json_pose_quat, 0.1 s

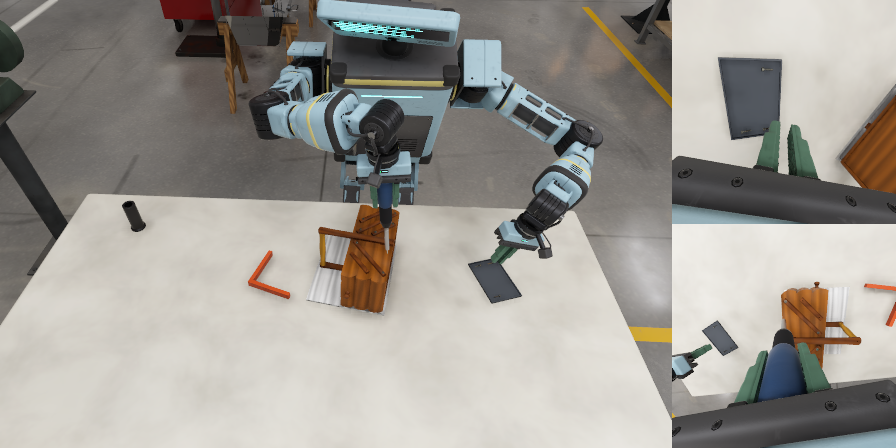R 537 -25 1137, 0 11 -99, 0 -99 -11, 34. L 468 311 875, 0 -31 -95, 12 -94 31, 11. Base. Camera 1283 -98 1823, -70 -4 -71, -5 100 0
{"right": {"position": [0.537, -0.025, 1.137], "rotation": [0.054, -0.999, -0.001, 0.002], "gripper": 0.034}, "left": {"position": [0.468, 0.311, 0.875], "rotation": [0.159, 0.985, 0.059, -0.009], "gripper": 0.011}, "base": [0.000, 0.000, 0.000]}

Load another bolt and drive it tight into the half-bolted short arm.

{"right": {"position": [0.558, -0.048, 1.137], "rotation": [0.015, -1.000, -0.001, 0.000], "gripper": 0.001}, "left": {"position": [0.476, 0.311, 0.868], "rotation": [0.127, 0.989, -0.081, 0.013]}}
